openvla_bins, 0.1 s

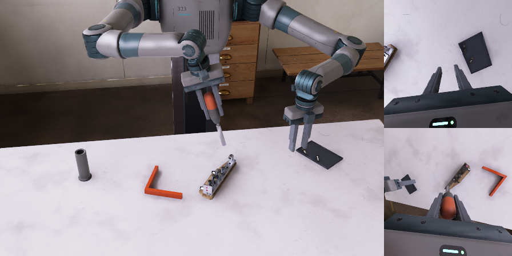R 73 -49 1424, 28 76 58, -96 25 13, 35. L 382 65 1556, 0 83 56, 93 -20 30, 40. Base. Camera 1032, -1 -82 -57

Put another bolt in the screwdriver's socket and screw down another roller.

128 128 128 128 128 128 50 141 130 133 125 145 139 80 128 128 128
